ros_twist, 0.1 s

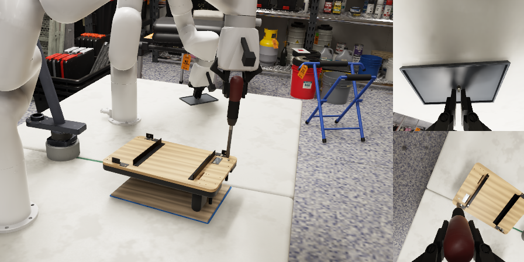R 523 -16 293, 4 -15 -99, -90 -43 3, 34. L 259 665 34, -19 19 -96, -71 -70 0, 8. Camera 670 -1010 610, -22 89 -40, 96 26 5

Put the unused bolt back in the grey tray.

right_twist: {linear: {x: 0.000, y: 0.000, z: 0.000}, angular: {x: 0.00, y: 0.00, z: 0.00}}
right_gripper: {position: 0.000}
left_twist: {linear: {x: 0.009, y: -0.005, z: 0.039}, angular: {x: 0.00, y: 0.00, z: 0.00}}
left_gripper: {position: 0.009}
